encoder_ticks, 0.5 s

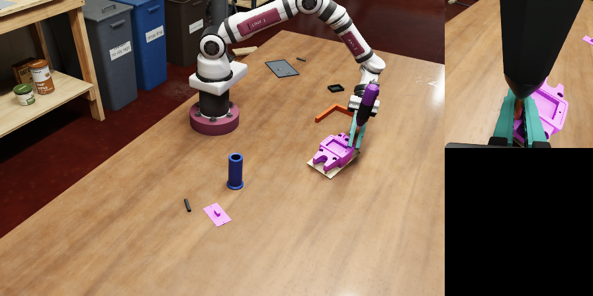R joints -23 56 82 -76 80 -72, 470 7 845, 14 -75 -65, -97 -23 6, 10. Camera 630 -968 1528, -42 68 -61, 85 53 0
1782,2689,2980,1188,2964,1228,10

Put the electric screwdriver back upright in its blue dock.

1767,2707,2972,1161,2992,1250,0
